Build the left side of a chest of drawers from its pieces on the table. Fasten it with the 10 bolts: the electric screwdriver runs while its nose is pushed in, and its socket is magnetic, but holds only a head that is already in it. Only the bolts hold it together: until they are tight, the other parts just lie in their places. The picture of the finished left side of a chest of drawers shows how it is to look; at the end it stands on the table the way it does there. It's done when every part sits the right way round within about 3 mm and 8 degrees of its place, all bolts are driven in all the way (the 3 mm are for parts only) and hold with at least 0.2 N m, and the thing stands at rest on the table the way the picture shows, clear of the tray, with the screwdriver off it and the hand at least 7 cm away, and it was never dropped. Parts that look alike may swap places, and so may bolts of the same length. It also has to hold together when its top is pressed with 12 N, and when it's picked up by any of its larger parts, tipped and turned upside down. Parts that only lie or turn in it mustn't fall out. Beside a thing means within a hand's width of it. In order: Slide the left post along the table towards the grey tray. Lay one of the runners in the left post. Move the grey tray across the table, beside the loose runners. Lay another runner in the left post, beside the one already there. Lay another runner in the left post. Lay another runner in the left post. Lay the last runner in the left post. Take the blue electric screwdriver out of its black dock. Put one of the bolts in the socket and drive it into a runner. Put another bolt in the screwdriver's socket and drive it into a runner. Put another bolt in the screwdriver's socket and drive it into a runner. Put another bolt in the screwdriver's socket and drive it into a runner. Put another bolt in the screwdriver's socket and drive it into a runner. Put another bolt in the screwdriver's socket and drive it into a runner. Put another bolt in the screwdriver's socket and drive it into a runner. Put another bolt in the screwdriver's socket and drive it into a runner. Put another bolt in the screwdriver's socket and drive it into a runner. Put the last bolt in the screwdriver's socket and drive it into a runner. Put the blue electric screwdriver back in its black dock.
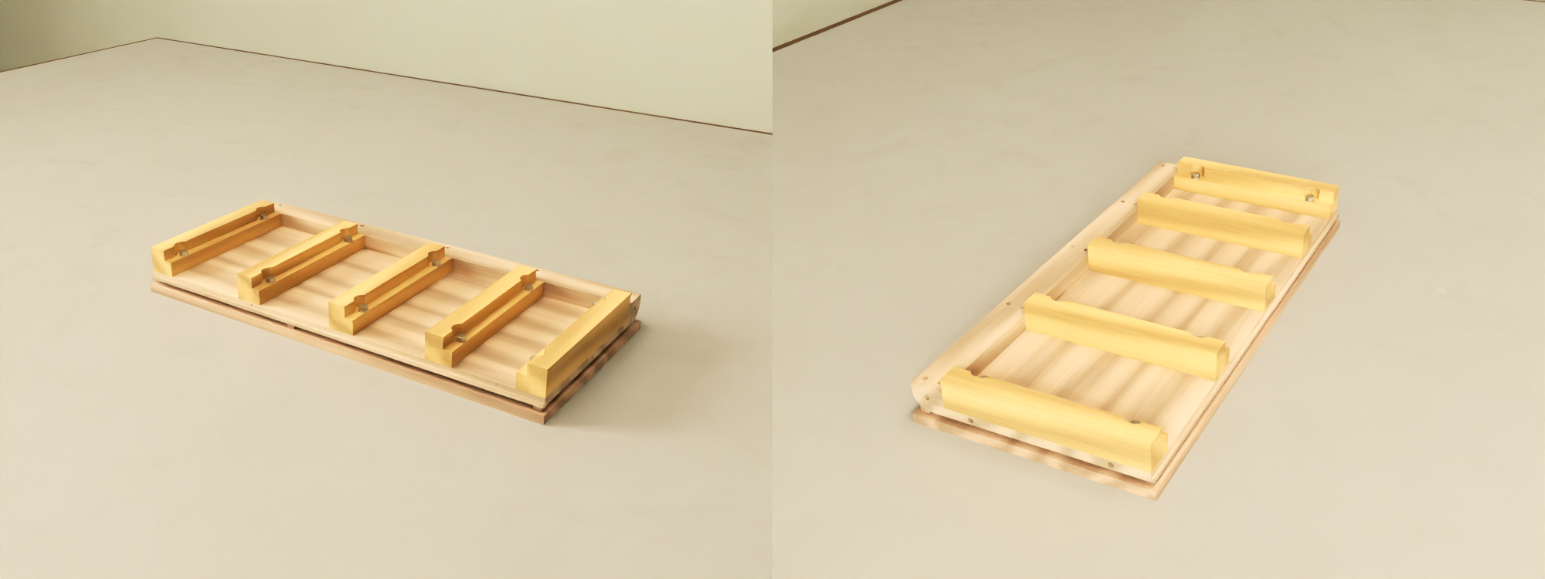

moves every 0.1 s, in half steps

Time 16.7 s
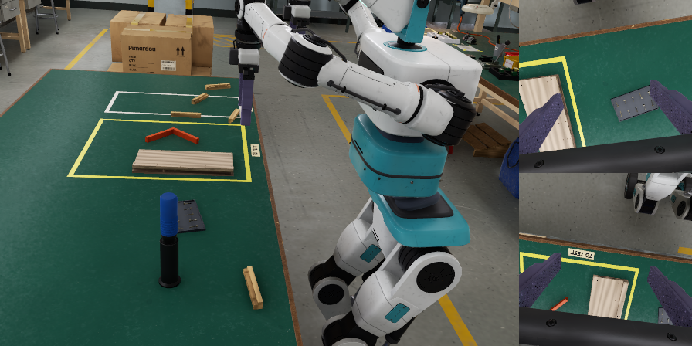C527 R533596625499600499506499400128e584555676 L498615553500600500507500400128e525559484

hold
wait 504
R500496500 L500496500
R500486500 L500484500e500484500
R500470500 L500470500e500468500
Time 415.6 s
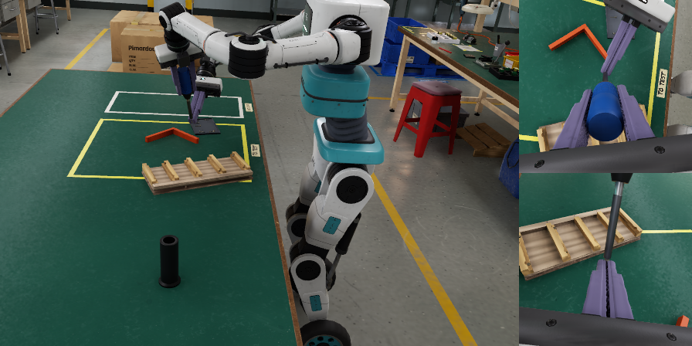C527 R455653634485556419402500518001e518603740 L453622617507589545590475535035e498571531

L500496498498492496500
L500494498498486494500
L502494498498484492500
L500496498500488494500
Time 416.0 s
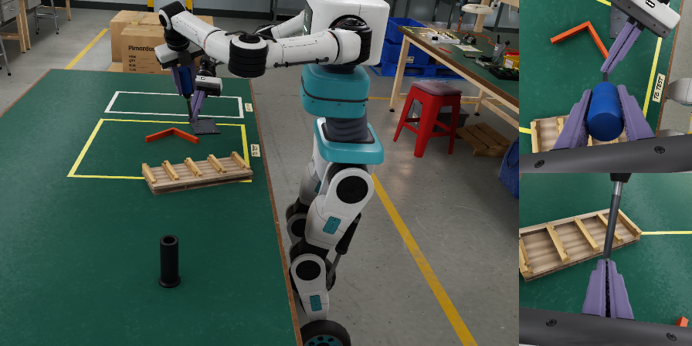C527 R455652633485555418402500518002e518603740 L453622617508589545585471544035e498570531

L500498500500494496500
L500500502500502502500
L500500502502512508500
L500500500502524512500
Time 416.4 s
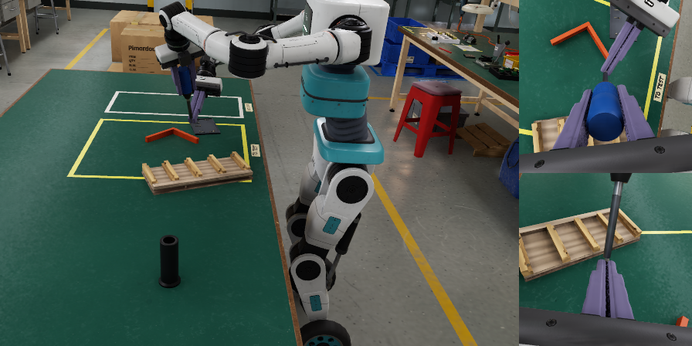C527 R455652634485556418402500518002e518603740 L453622617507589545588473540035e498570531

L500500500504534516500
L500500502504542520500e498500502
L498502502504552526500
L498502502506560530500
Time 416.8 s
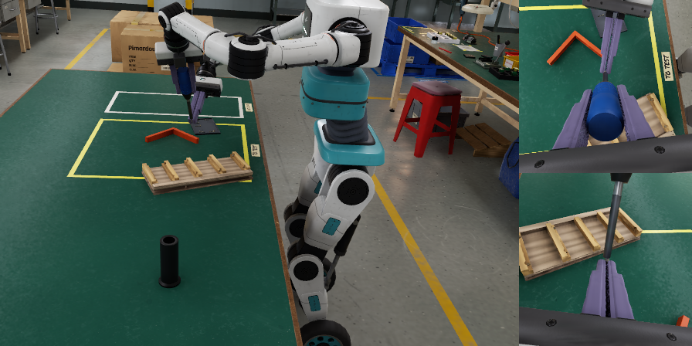C527 R455653634485556418402500518002e518604741 L453622617508589545599489505035e498571531

L498500502506564532500
L500502502506564532500
L500502502506566532500
L500502500506566532500
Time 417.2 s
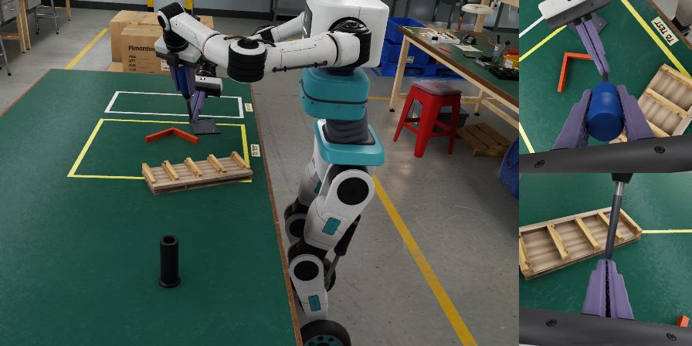C527 R455653634485556418402500518002e518604741 L453622617508589545589514456035e498573532

L502502500506562532500
L502502502502538520500
L500502502498492496500
L500502500496458478500e500490500
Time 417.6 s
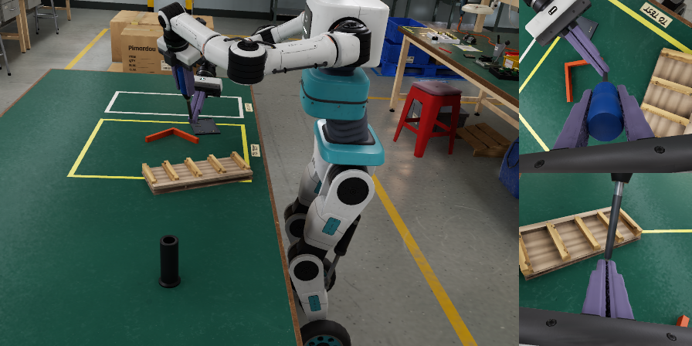C527 R455653634485556419402500518002e518604741 L453622617508589545582520446035e498574532

L502502500496446472500
L502502500496454476500
L502502500498476488500
hold
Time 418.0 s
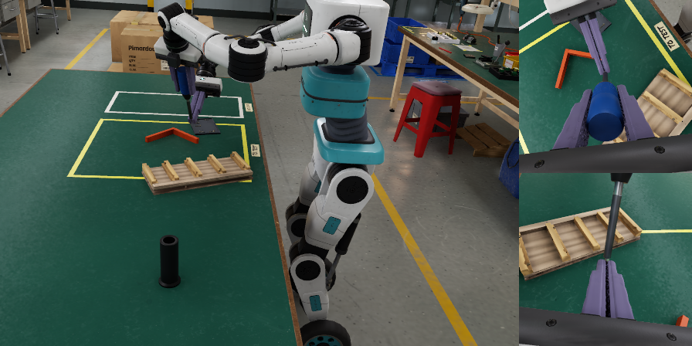C527 R455653634485556419402500518002e518603740 L453622617507589545595508469035e498573531

hold
hold
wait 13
L500496500500502500500
L498488496500506502500
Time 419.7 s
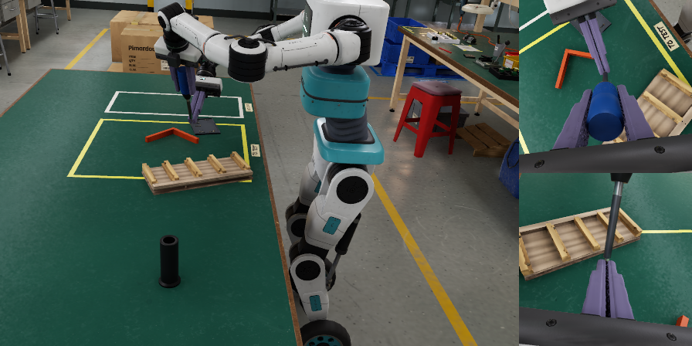C527 R455652634485556418402500518002e518603740 L453622617508589545595508469035e498573531

L498478490500510504500
L496472488500510506500
L496466486502510506500
L496470488502510506500
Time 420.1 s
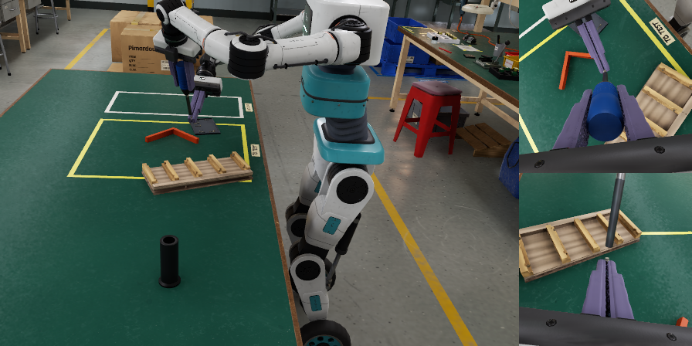C527 R455652633485555418402500518002e518604740 L452617614508589545592511462035e498570531

R500504500 L496478492500508504500
L498486496500504502500
hold
hold
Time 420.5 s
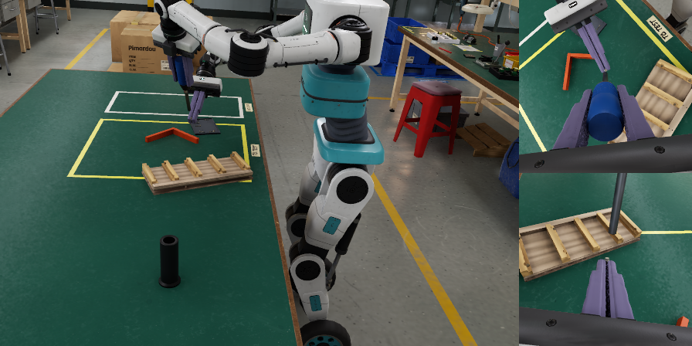C527 R455653633485555418402500518002e518604740 L452614613508589545590513458035e498569531

hold
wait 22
L502502500
L504508504
L504516508
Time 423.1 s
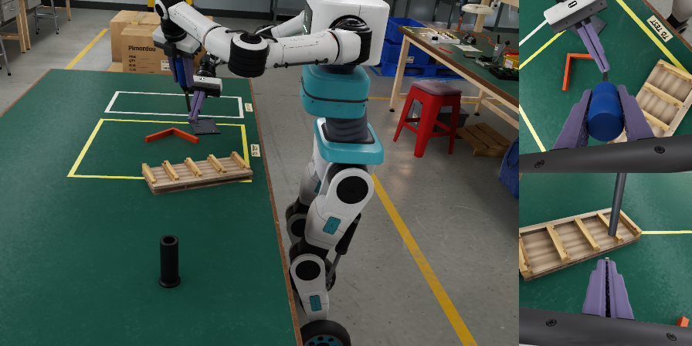C527 R455653633485555418402500518002e518604740 L452615614508589545590513458035e498570531

L502520510
L502520508
L502518508
L502514508
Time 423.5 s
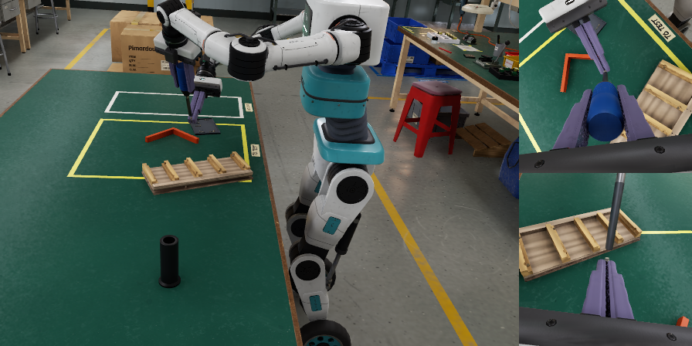C527 R455653633485555418402500518002e518604740 L452620616508589545590513458035e498572531

L502510508
R502498502 L502506506
L500504504
hold
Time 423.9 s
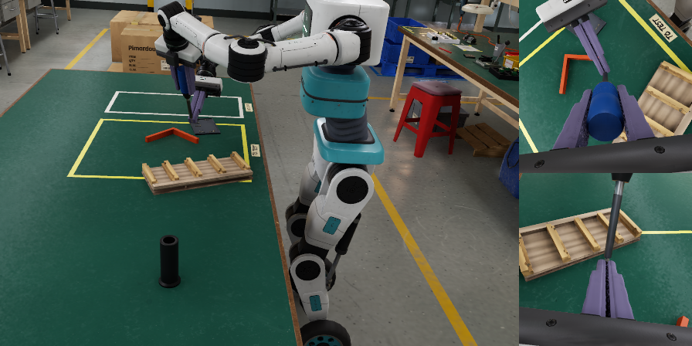C527 R455652634485556418402500518002e518603741 L453622617508589545590513458035e498573532

L500500500
L500500500500496498500
L502500500500484492500
R500498498 L502502502498470486500
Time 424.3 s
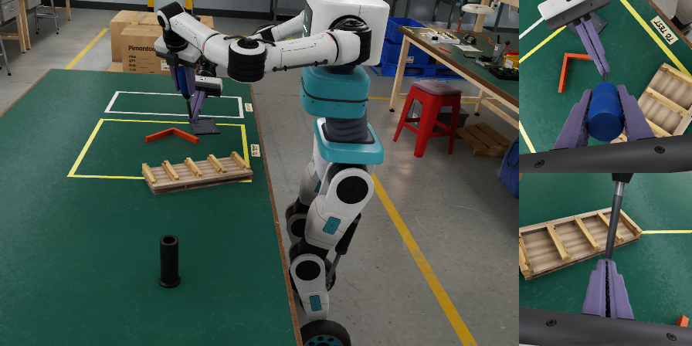C527 R455653634485556418402500518002e518603741 L453622617508589545592511463035e498573532

L502502502496462482500
L502500502496458478500
L502502502496452476500
L502504502496444472500
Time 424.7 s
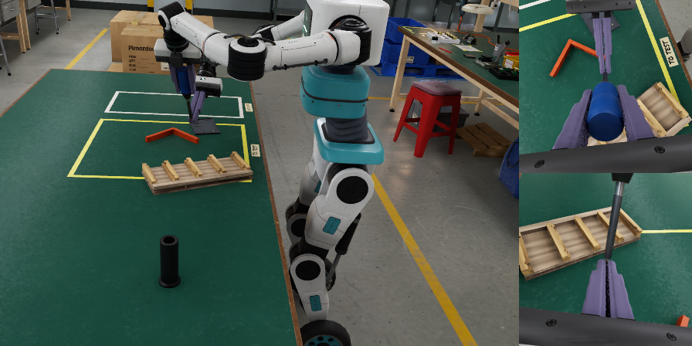C527 R455653634485556419402500518002e518603741 L453622617508589544600494495035e498572532

L502504502496440470500e502490496
L502502502496438470500
L502502502496436468500
L502502502496436468500
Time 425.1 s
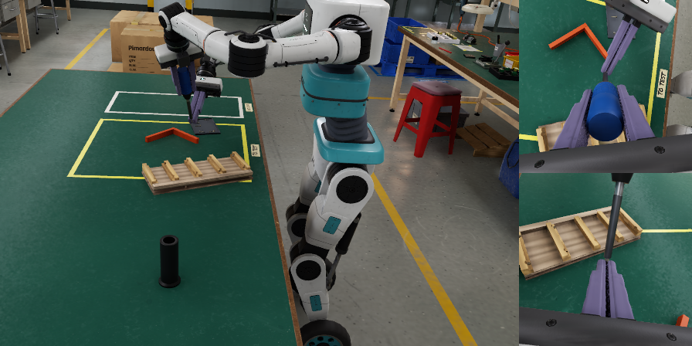C527 R455653634485556419402500518002e518603740 L453622617508589545587472541035e498570531

L502502504496438470500
L502502504496460480500
L500502502500506504500
L500504502504542522500
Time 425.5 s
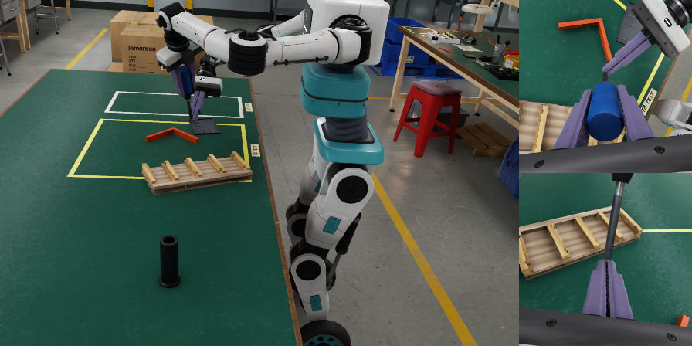C527 R455653634485556419402500518001e518603740 L453622617508589544570464561035e498569531

L500504500506554528500
L500504500504548524500
L500502500502526512500
L500502502500508504500
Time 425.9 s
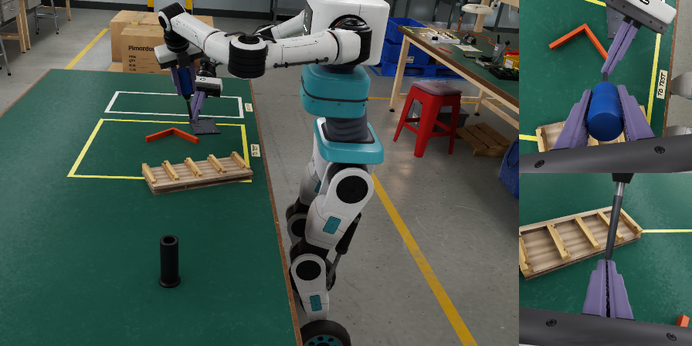C527 R455653634485556419402500518001e518603740 L453622617508589545590474535035e498571531

hold
hold
hold
hold
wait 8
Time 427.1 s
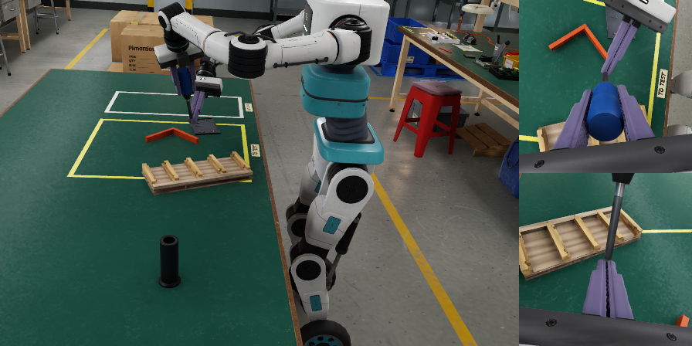C527 R455653634485556419402500518001e518603740 L453622617508589545590475535035e498571531

hold
hold
L502500500500496498500
L502496498500490496500
L502494498498486494500
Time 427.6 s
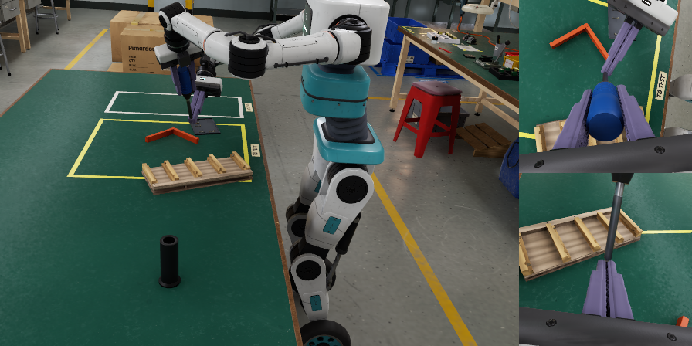C527 R455652634485556418402500518001e518603740 L453622617507589545588473540035e498571531

L502494498498484492500
L500496500500490494500
L500500500500496498500
L500502502500504502500
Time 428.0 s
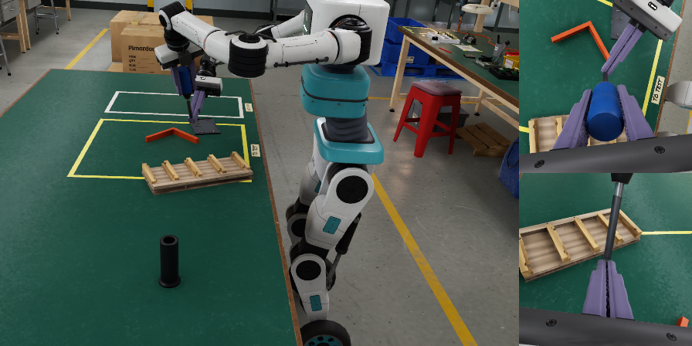C527 R455652633485556418402500518001e518603740 L453622617507589545584470545035e498570531

L500502502502514508500
R500500500 L500502502502526512500
L500502502504536518500
L500502502504546522500
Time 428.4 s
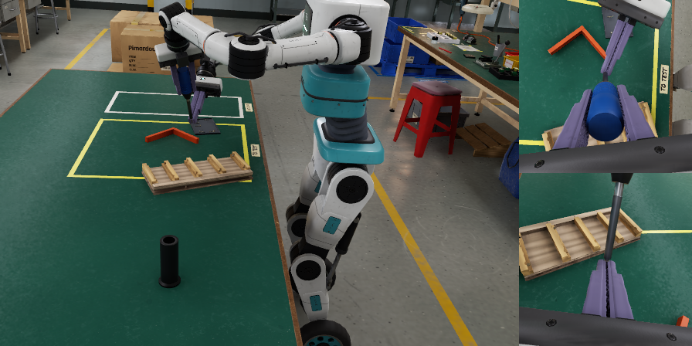C527 R455653634485556418402500518001e518603740 L453622617507589545595480524035e498571531

L500504502504554526500
L500504502506560530500
L500502500506564532500
L500502502506566532500e498500502
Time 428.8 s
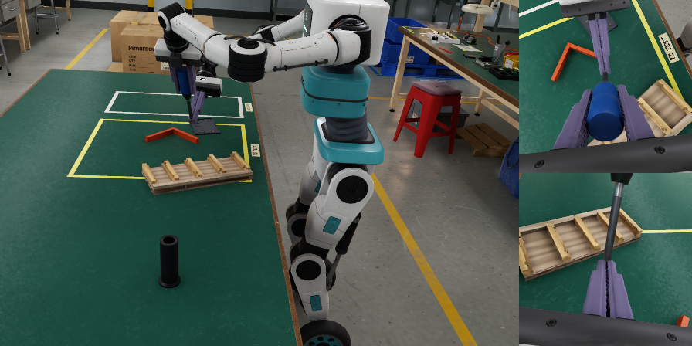C527 R455653634485556419402500518001e518603740 L453622617508589545597503478035e498573532

L500502502506566532500
L500502502506564532500
L500500502506560532500
L502502502502530516500
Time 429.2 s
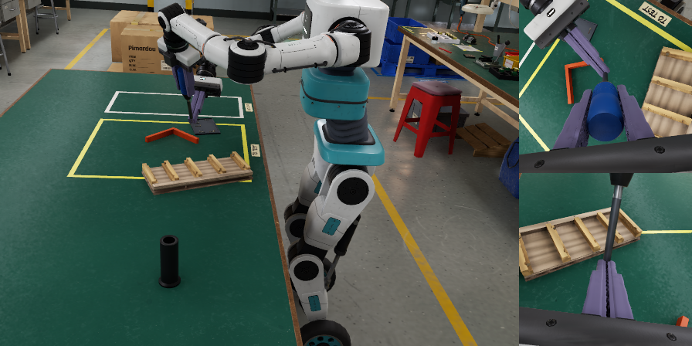C527 R455653634485556418402500518001e518604741 L453623618508589545575525438035e498574532

L500502500498484492500
L500502500496454476500
L502502500496444472500
L502500500496458480500
